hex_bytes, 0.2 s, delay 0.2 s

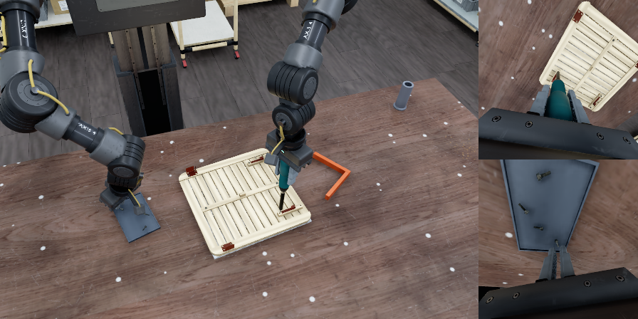R -343 977 712, -30 93 22, -58 0 -82, 8. L 124 808 680, 0 100 0, -67 0 75, 34. Base. Camera 1007, 1 74 67, 100 -1 0

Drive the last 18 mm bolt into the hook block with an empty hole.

80E80A82D800800800EA78007FB844800800800FEF800800800
